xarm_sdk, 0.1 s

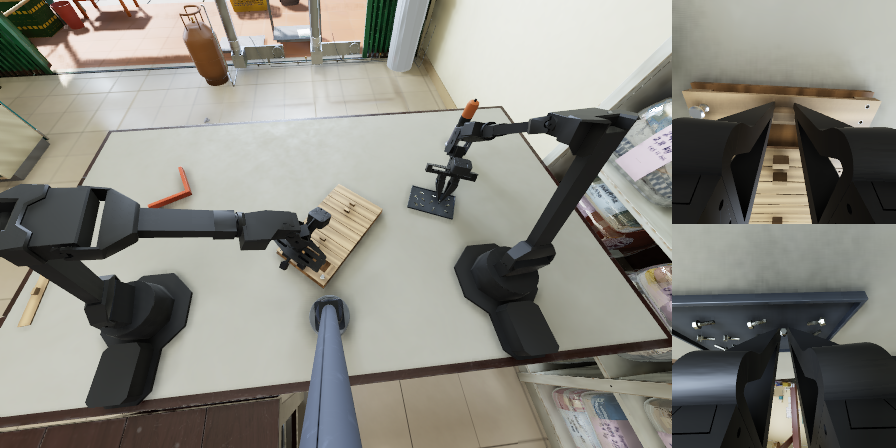R 335 -400 17, -55 22 -80, -37 -93 0, 6. L 151 66 33, 0 1 -100, 68 74 1, 17. Head -6 60. Camera -94 -7 652, 50 -5 -87, -10 -100 0
right.set_servo_cartesian([335.0, -399.8, 16.8, -179.9, 36.5, -21.8])
right.set_gripper_position(78)
left.set_servo_cartesian([150.9, 65.6, 32.5, 179.5, -0.3, 137.5])
left.set_gripper_position(215)
head.move(-5.6, 60.0)

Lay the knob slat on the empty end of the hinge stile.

right.set_servo_cartesian([335.2, -399.9, 16.8, -180.0, 36.6, -21.7])
right.set_gripper_position(22)
left.set_servo_cartesian([150.8, 65.7, 32.4, 179.5, -0.2, 137.4])
left.set_gripper_position(429)
